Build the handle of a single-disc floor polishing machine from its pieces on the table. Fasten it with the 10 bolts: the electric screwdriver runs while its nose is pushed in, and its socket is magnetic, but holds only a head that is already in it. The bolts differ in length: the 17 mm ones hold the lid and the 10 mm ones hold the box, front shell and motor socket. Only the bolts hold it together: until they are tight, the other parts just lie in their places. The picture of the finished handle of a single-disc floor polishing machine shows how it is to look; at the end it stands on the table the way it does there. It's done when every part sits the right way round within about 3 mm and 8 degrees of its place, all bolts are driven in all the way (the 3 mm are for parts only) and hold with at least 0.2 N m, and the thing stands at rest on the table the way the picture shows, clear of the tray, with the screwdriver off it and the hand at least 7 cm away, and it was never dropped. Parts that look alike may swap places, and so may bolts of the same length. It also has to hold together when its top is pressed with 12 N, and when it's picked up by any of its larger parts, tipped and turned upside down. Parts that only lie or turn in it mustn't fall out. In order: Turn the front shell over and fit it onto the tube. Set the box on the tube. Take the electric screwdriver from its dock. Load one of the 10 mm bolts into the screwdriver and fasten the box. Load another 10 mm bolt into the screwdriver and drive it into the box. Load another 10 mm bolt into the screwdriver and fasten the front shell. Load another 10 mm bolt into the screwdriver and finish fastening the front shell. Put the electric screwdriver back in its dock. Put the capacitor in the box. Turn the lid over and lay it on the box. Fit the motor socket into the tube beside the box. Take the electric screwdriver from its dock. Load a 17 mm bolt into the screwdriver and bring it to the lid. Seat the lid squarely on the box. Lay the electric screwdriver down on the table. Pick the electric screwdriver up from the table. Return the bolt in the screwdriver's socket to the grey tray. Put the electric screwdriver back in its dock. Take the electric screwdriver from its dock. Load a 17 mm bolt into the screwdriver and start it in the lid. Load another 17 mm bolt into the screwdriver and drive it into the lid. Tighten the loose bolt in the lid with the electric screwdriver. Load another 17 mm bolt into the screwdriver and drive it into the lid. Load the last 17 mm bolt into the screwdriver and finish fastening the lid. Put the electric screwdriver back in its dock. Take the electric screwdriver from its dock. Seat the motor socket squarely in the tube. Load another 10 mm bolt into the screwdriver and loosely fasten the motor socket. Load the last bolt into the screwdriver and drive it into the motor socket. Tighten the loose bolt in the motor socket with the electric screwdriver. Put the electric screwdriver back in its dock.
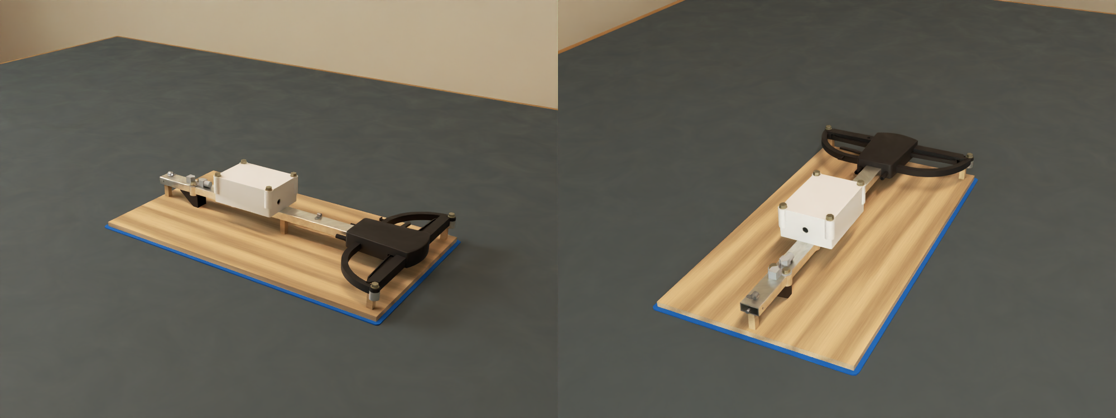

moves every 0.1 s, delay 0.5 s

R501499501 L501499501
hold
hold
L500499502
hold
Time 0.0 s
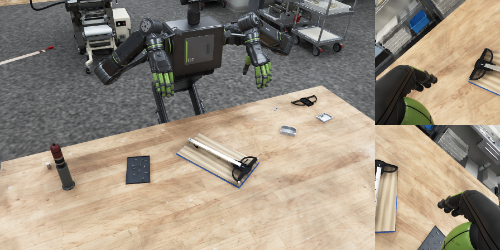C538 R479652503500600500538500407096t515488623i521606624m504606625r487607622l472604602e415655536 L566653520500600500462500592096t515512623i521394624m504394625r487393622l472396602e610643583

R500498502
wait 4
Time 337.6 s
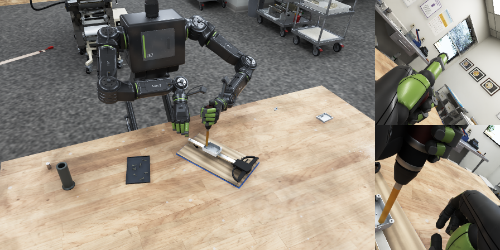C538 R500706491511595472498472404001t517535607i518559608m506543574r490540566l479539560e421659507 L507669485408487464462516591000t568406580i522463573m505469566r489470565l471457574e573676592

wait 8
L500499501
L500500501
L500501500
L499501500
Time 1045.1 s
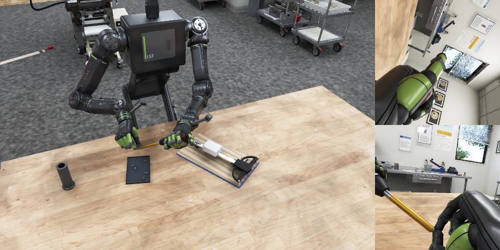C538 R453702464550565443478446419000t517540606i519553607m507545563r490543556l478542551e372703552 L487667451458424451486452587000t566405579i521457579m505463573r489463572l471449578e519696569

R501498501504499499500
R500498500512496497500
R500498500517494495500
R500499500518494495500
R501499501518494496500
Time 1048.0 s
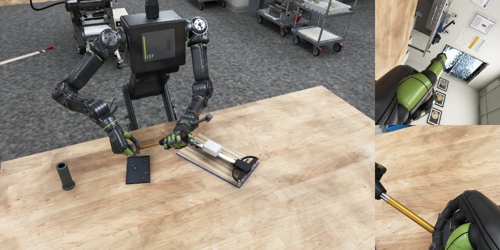C538 R454702465569570519505521402000t518540606i519553607m507545563r490543556l478542551e364681532 L487667450457424451486452587000t566405579i521458579m505463573r489464572l471449578e519696569

R500499502492507502500
R499500502
R497500502
R497500502
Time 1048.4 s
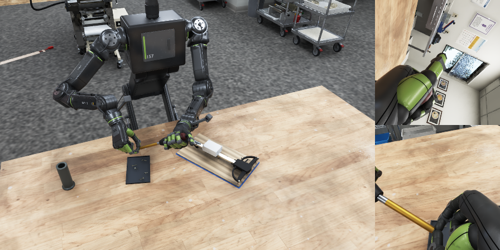C538 R454702465564577491484502401000t518540605i519553607m507545563r490543556l478542551e365686536 L487667451457424451486452587000t566405579i521458579m505464573r489464572l471449578e519696569

hold
hold
hold
hold
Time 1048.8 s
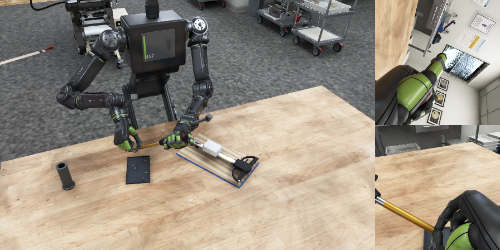C538 R453702465561577479476493403000t518540605i519553607m507545563r490543556l478542551e366688537 L487667450457424451486452587000t566405579i521458579m505464573r489464572l471450578e519696569

hold
hold
hold
hold
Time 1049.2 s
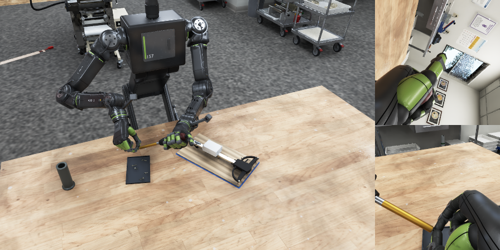C538 R453703465561577479476493403000t519540606i519553607m507545563r490543556l478542551e365688538 L487667450457424451486452587000t566405579i521458579m505464573r489464572l471450578e519696569

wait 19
Rt499503499
hold
hold
hold
Rt500503498
hold
hold
hold
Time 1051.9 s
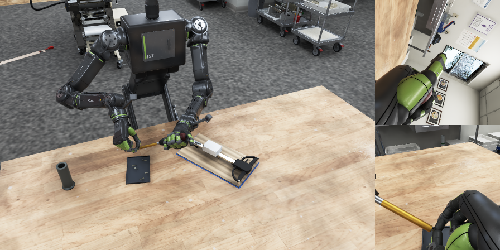C538 R452703465561577479476493403000t518540605i519553607m507545563r490543556l478542551e365688538 L487667450457424451486452587000t566405579i521458579m505464573r489464572l471450578e519696569

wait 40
Ri501496498
hold
hold
hold
hold
hold
hold
hold
hold
